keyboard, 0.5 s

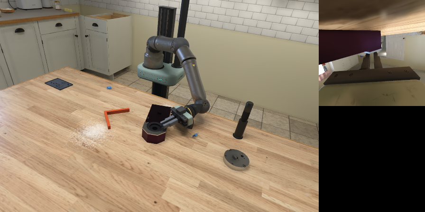R 66 548 719, -83 18 -53, 54 -1 -84, 11. Base. Camera 617, 4 53 85, 100 -8 0

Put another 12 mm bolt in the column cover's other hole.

> a2 r23 w1
